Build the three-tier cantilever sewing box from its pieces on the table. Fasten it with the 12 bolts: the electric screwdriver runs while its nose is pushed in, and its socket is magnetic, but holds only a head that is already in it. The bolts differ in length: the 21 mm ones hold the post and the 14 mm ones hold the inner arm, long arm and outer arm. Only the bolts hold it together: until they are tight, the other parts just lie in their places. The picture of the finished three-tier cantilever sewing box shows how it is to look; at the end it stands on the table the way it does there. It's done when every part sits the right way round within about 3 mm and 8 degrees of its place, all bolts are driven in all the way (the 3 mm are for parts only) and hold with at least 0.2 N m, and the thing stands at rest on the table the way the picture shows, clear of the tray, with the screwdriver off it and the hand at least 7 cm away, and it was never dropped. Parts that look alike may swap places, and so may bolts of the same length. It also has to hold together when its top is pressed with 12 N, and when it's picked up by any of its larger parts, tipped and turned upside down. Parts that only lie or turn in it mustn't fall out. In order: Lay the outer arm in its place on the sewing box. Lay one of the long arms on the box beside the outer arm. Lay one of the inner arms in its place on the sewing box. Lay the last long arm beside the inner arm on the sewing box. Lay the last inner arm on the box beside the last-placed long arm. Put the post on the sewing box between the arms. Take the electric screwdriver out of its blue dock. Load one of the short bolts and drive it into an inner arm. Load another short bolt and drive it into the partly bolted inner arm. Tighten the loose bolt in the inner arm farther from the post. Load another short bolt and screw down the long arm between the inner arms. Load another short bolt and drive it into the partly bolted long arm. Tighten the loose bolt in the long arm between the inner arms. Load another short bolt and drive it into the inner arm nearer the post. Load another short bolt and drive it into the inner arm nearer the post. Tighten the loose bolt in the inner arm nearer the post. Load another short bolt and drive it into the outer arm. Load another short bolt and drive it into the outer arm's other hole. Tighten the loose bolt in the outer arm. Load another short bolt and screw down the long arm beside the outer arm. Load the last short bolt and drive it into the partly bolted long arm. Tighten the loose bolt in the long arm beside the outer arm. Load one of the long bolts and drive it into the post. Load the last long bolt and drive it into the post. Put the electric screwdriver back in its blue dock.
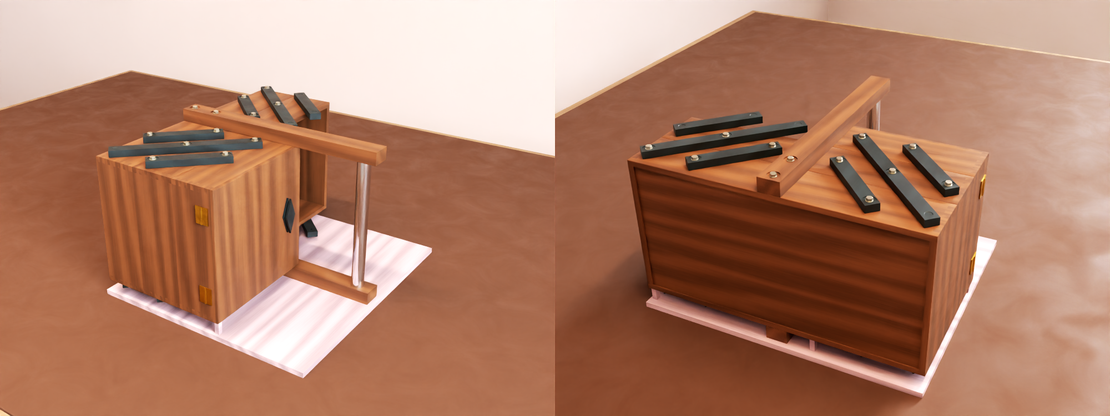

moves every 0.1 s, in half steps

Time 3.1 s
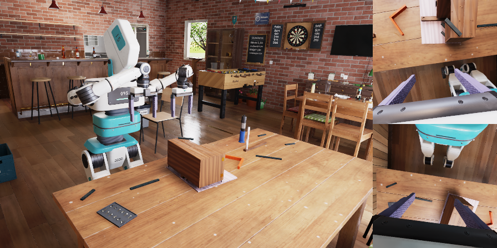C517 R445598579503600498575499566128e387558535 L492608637497600498425496434128e499546716

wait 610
R498502498
R494506492500504500500
R486512484500508500480e474492487
R473522467500512500500e449482477
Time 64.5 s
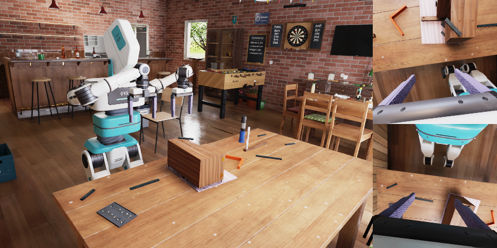C517 R444599577503600498577499564128e384557534 L492608637497600498425496434128e499546716

R459532453500518500467e429478472
R452542443500524500500e417482470
R450548435500526500460
R448548431500528500500
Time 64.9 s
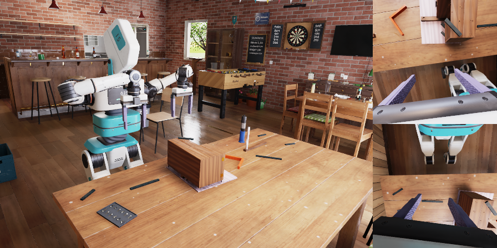C517 R434608565504600497587499550080e368555527 L492608637497600498425496434128e499545716

R446550433502528502490e421528476
R446550433500528500500
R444552432500528500483
R444552430500528502500
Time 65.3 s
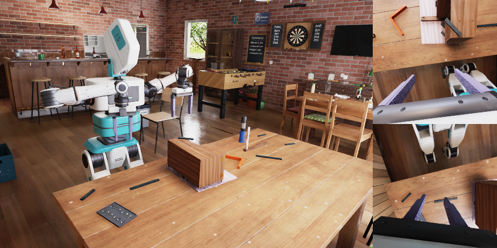C517 R422619549503600497595498530053e350562523 L492608637497600498425496434128e499545716

R448550429500528502487
R448550431498528500500
R446550433498526500500
R444548434500526500500
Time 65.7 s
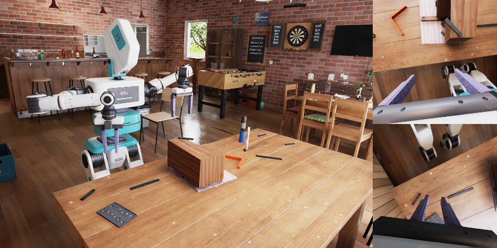C517 R411630534502600497599498510040e334569523 L492608637497600498425496434128e499546716

R446548435500528500500
R448550435498528502500
R448550433498528502500
R446550431500528500500
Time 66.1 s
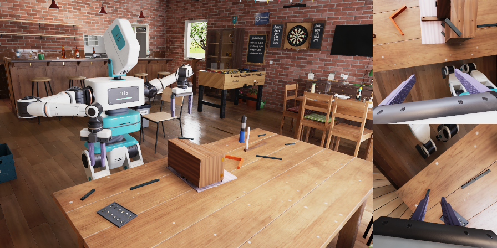C517 R399641518500600496599499489040e322574526 L492608637497600498425496434128e499545716

R446550433500526500500
R454552443498524500500e472506511
R467552455498518500500
R479548469498512500500
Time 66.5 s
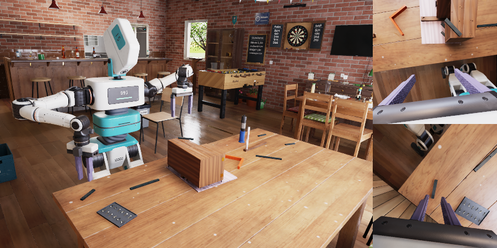C517 R389653505500600496596499472040e316576528 L492608637497600498425496434128e499545716

R486542482498508500500
R494528492
R500516498
R500508500
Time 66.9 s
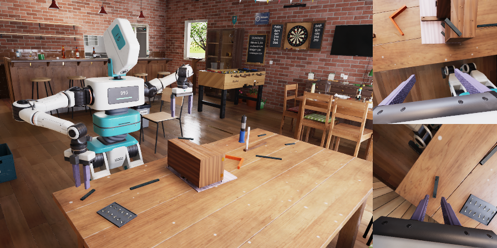C517 R387659503500600496595499468040e315578528 L492608637497600498425496434128e499545716

hold
R500500500
hold
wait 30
R500502500
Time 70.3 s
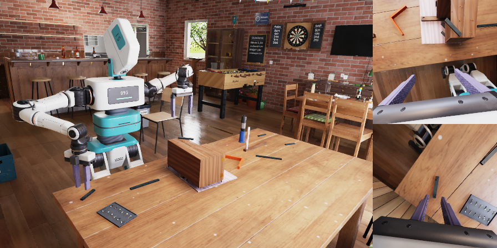C517 R387660503500600496595499468040e315578528 L492608637497600498425496434128e499545716

R500508500
R500518502
R500532502
R502542502
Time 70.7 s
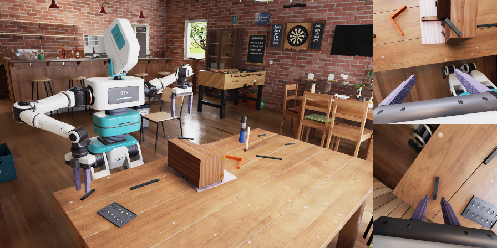C517 R387665503500600496595499468040e316579528 L492608637497600498425496434128e499545716

R502544502502500500500
R500538502
R500528502
R500520500498500500487
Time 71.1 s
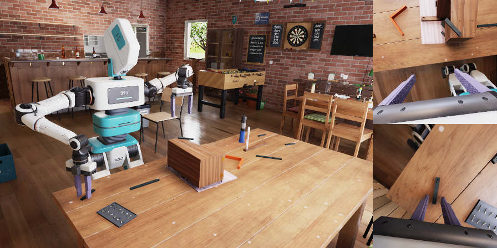C517 R388672504500600496595499468040e318582528 L492608637497600498425496434128e499545716

R500512500
R500506500500500500471
hold
hold
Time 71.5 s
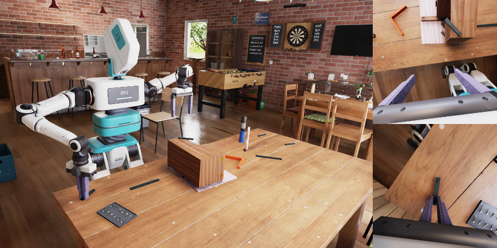C517 R388674504500600496595499468013e318582528 L492608637497600498425496434128e499545716

hold
R502500500500500500493
R500500500500500500493
R500500500500500500493
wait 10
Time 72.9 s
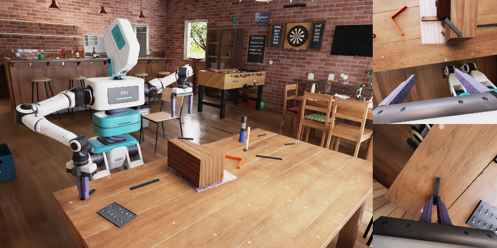C517 R388674504500600496595499468013e318582528 L492608637497600498425496434128e499545716

hold
Re490542510
hold
hold
